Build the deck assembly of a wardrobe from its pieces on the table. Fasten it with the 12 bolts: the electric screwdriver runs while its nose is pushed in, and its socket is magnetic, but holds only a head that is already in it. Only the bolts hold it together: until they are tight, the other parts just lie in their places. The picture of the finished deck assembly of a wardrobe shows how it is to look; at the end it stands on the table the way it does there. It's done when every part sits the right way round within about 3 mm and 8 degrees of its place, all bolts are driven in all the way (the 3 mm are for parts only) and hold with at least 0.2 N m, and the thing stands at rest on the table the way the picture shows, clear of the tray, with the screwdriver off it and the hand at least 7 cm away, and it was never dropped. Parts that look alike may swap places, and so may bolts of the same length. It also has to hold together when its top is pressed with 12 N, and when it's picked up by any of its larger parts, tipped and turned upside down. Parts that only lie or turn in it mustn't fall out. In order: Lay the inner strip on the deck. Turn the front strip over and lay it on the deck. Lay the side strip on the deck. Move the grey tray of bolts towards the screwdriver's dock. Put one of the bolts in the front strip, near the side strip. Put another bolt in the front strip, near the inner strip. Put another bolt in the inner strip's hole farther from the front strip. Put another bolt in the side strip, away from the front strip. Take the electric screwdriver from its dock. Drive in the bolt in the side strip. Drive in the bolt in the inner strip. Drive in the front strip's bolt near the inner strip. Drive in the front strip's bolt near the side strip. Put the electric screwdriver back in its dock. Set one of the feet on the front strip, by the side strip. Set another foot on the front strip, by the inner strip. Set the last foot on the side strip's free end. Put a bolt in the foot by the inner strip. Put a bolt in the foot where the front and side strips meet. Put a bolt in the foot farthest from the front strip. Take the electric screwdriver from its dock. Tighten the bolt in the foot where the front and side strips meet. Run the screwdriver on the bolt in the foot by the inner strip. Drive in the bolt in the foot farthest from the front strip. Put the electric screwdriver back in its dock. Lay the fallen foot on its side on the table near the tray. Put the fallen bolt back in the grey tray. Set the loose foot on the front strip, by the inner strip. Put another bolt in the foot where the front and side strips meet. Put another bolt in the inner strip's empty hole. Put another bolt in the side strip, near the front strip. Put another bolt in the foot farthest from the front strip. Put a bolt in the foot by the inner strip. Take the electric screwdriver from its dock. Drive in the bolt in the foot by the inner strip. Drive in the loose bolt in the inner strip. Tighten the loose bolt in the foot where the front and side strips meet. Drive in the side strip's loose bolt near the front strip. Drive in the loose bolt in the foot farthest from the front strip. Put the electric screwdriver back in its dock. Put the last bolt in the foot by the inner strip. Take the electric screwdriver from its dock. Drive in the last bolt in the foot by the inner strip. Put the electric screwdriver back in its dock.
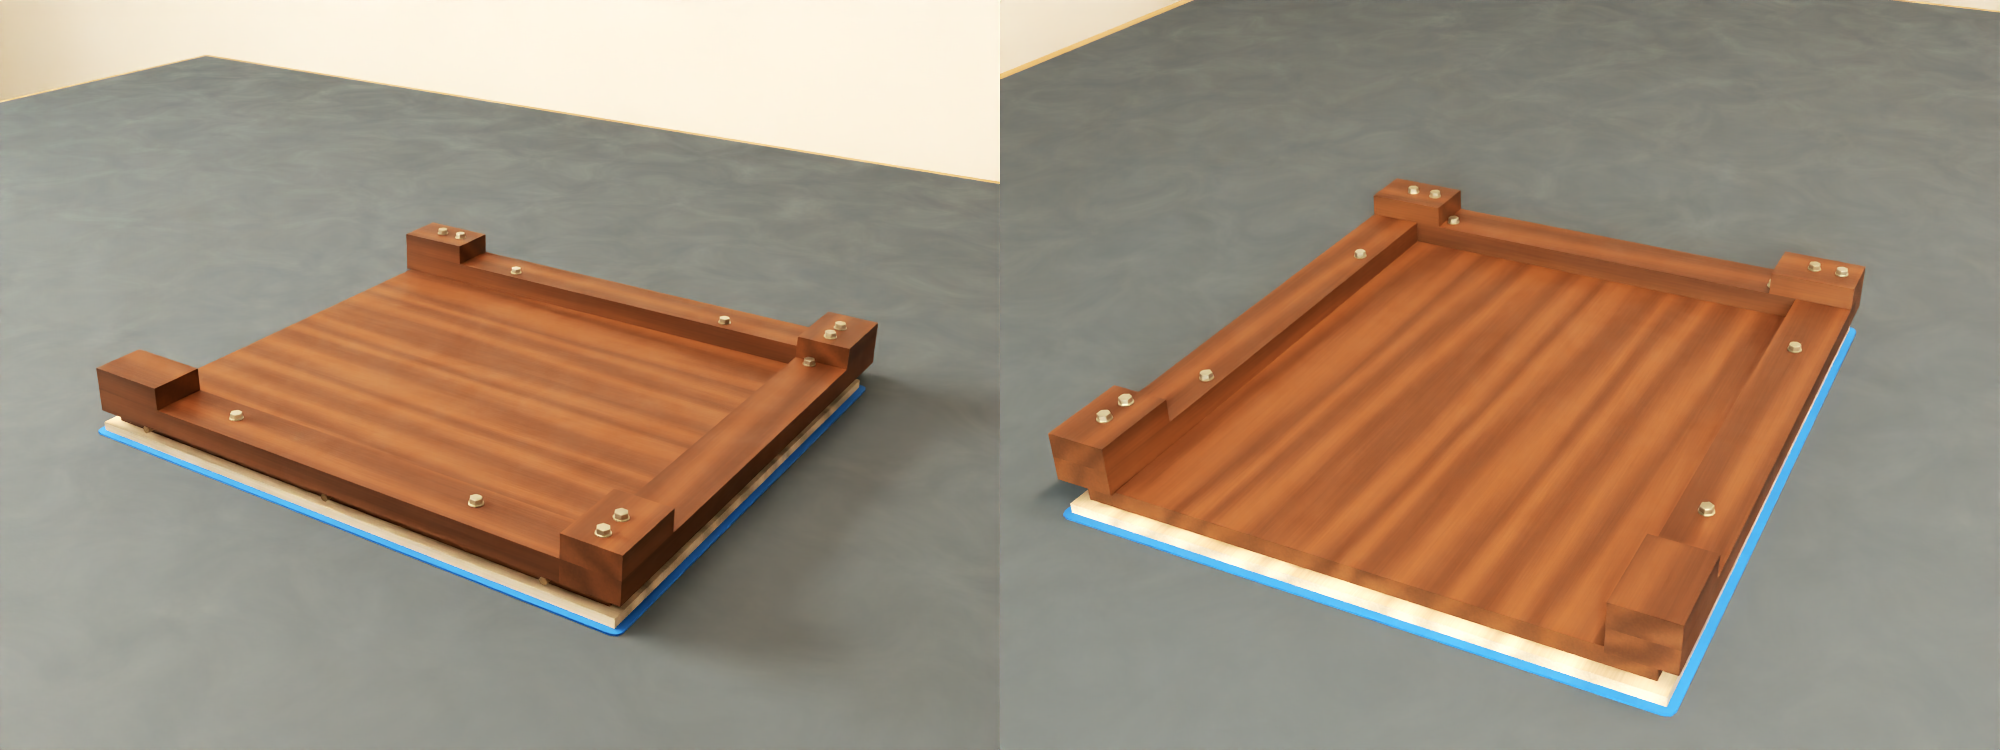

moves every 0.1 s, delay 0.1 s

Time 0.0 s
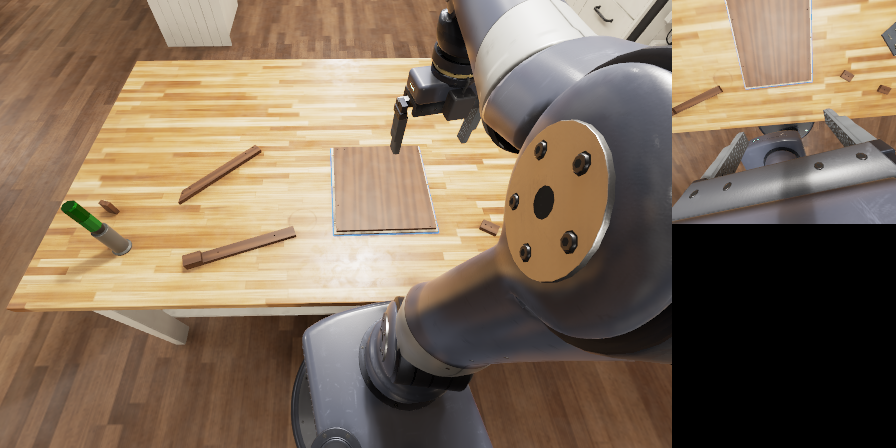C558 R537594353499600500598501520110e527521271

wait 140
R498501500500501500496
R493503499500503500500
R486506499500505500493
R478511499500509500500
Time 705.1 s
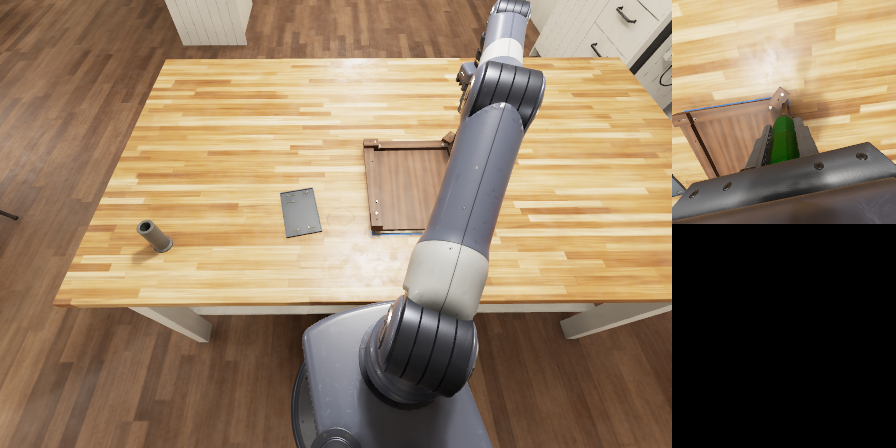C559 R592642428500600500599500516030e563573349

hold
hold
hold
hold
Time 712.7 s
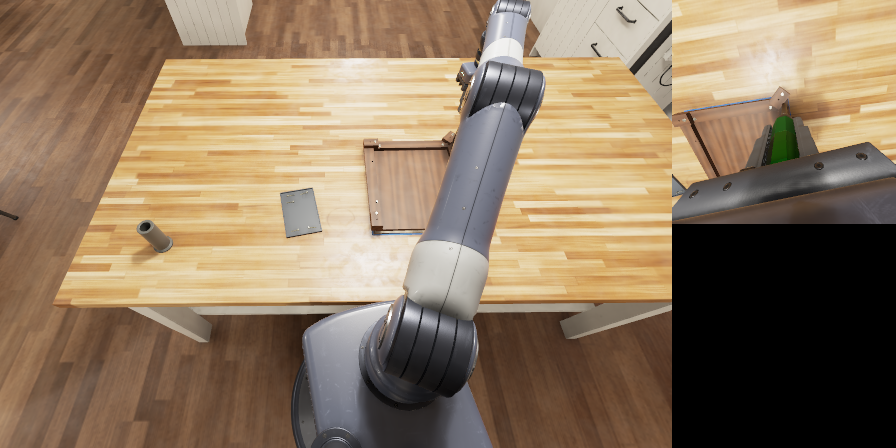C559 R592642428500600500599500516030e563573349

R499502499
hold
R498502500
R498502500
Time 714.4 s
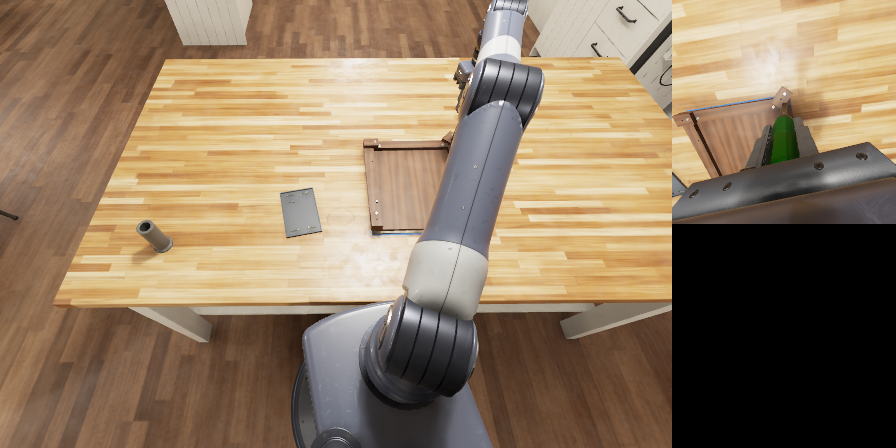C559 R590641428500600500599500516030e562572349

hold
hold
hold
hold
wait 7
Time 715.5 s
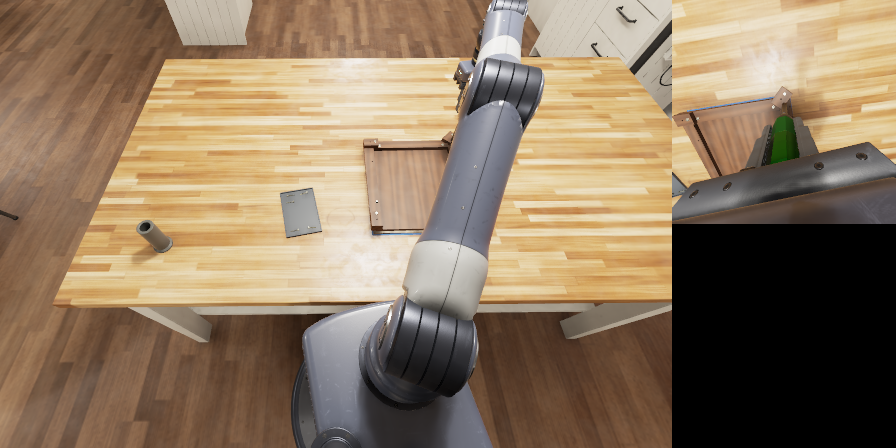C559 R590641428500600500599500516030e562572349

hold
hold
hold
hold
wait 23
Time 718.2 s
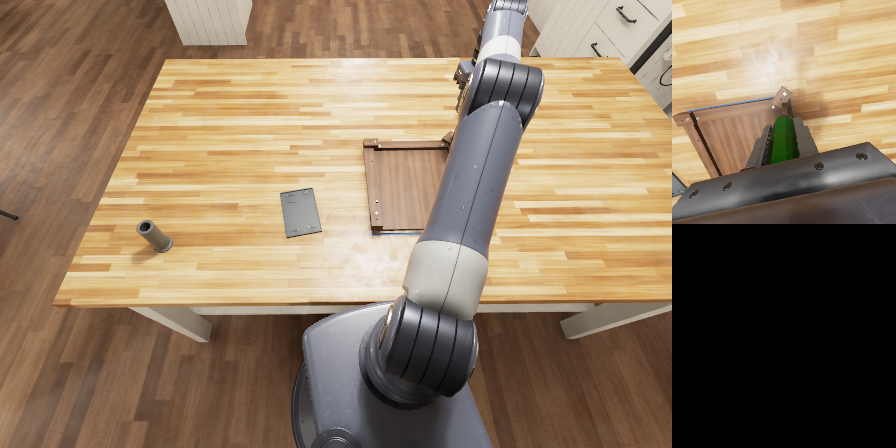C559 R590641428500600500599500516030e562572349

hold
hold
hold
hold
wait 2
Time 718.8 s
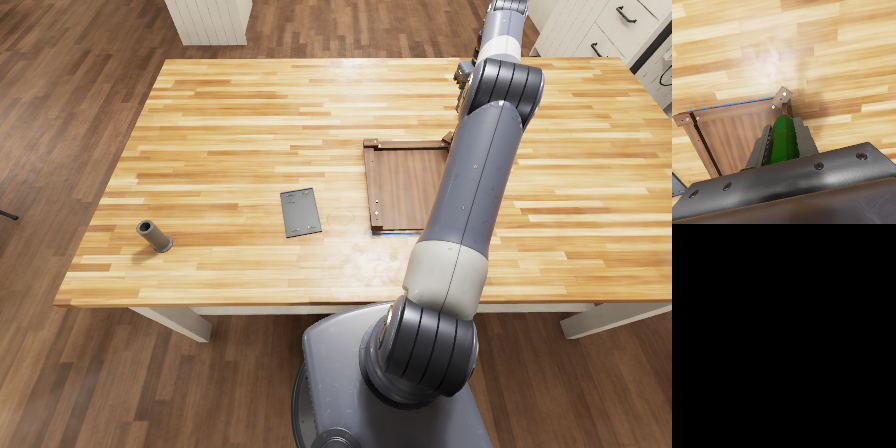C559 R590641428500600500599500516030e562572349

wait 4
R499502498
hold
R499501497
hold
R499502497
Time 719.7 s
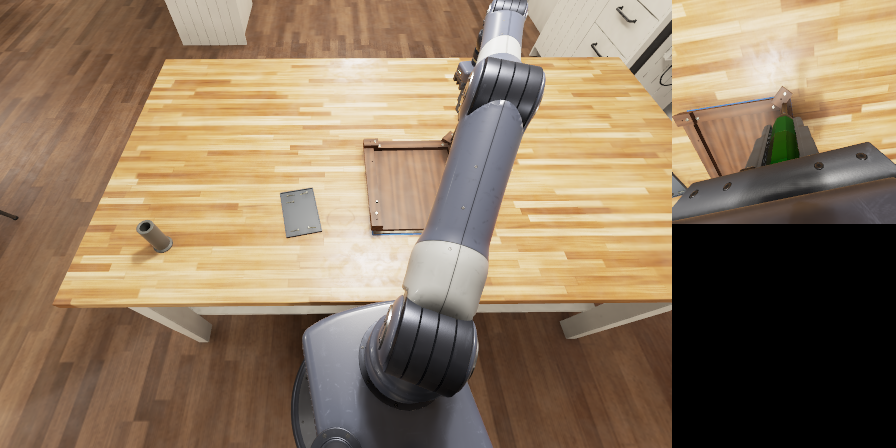C559 R590641428500600500599500516030e561572349

hold
R499501498
R499501498
R498501497
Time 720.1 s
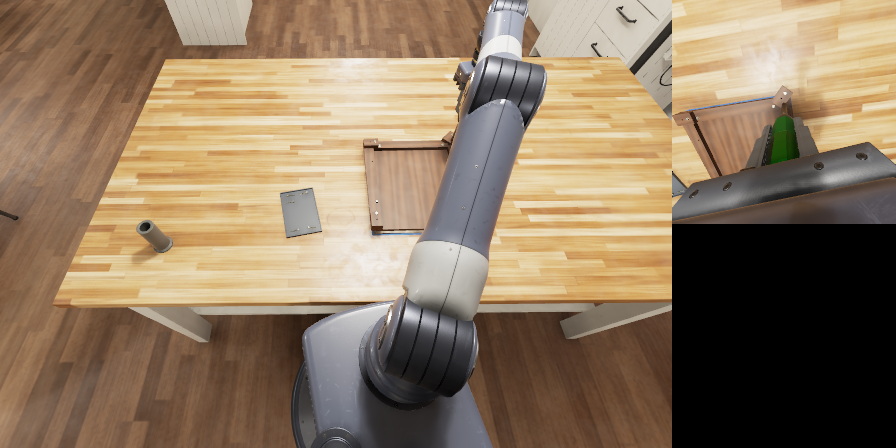C559 R590641428500600500599500516030e561571349

hold
R499502498
R499502498
R499501497
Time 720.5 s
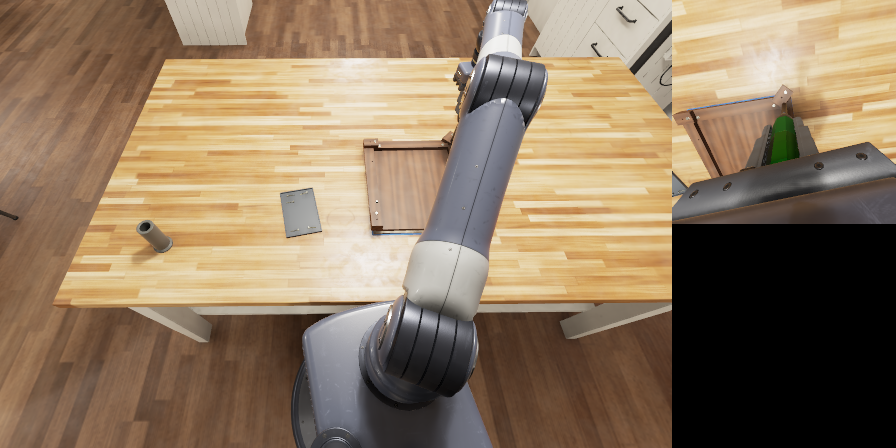C559 R590641427500600500599500516030e561570348

hold
R499502497
hold
hold
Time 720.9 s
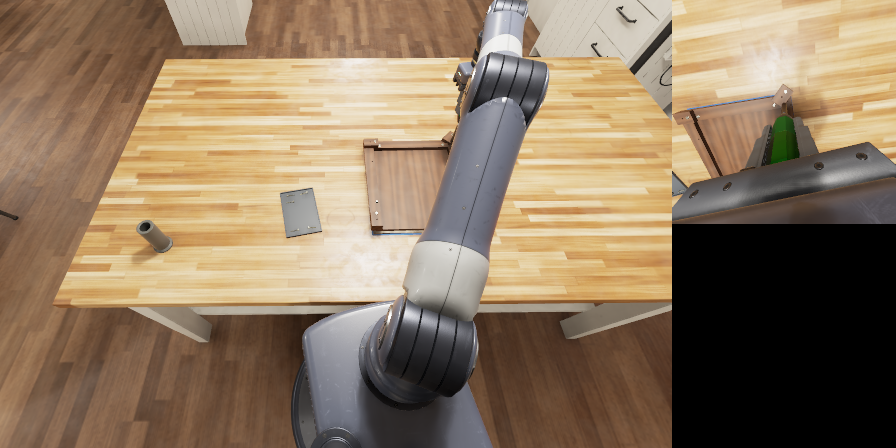C559 R590641427500600500599500516030e561570348

R499501497
hold
R499502498
hold
hold
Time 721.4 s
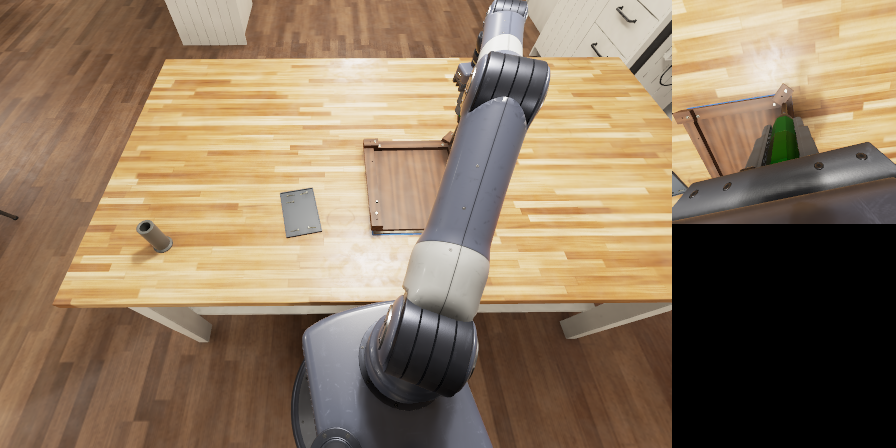C559 R590641427500600500599500516030e561569348

R499501498
hold
hold
hold
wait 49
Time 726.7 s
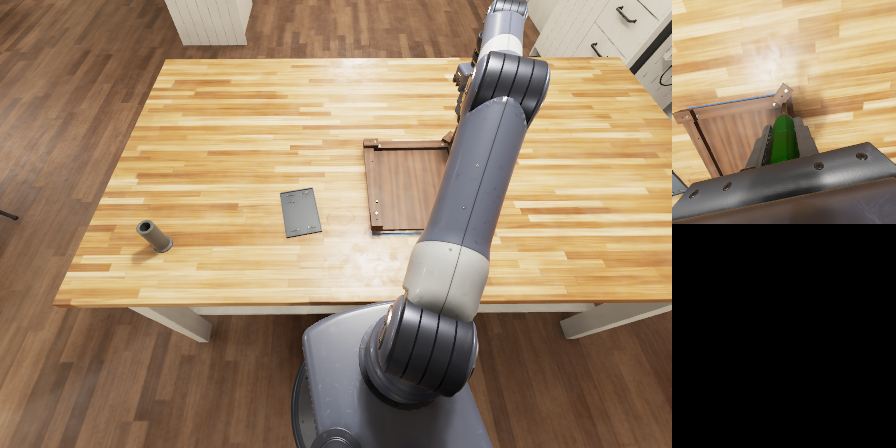C559 R590641426500600500599500516030e561569348

hold
hold
hold
hold
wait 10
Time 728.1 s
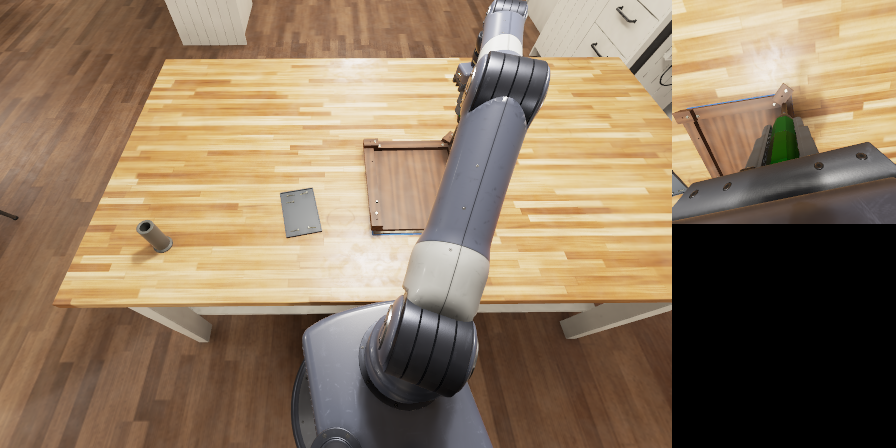C559 R590641426500600500599500516030e561569348

hold
hold
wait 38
R499501498
R498500498
